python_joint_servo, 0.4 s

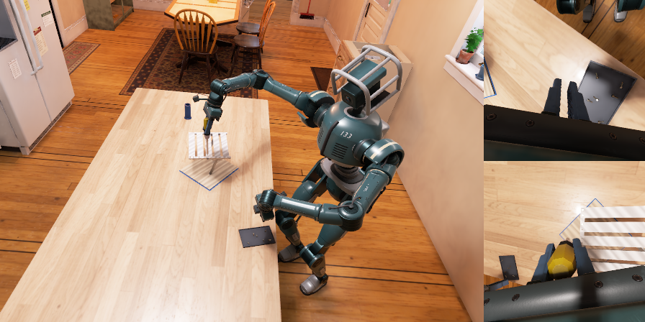R joints 109 55 -97 81 -85 82 -145, 570 -346 321, 31 7 -95, -14 -98 -12, 28. L joints 80 27 -97 81 -71 68 38, 466 41 102, -23 -39 -89, 11 90 -43, 12. Torso joints 387. Base. Camera 1070 781 1180, -41 -65 -64, -88 47 9
right.servo_j([1.900, 0.967, -1.692, 1.419, -1.480, 1.438, -2.525])
right.gripper.move(0.028)
left.servo_j([1.404, 0.472, -1.688, 1.420, -1.231, 1.183, 0.660])
left.gripper.move(0.012)
torso.move(0.387)
base.move(0.000, 0.000, 0.000)

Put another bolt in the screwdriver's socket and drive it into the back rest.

right.servo_j([1.869, 0.945, -1.740, 1.381, -1.585, 1.431, -2.507])
right.gripper.move(0.015)
left.servo_j([1.395, 0.394, -1.810, 1.286, -1.194, 1.303, 1.097])
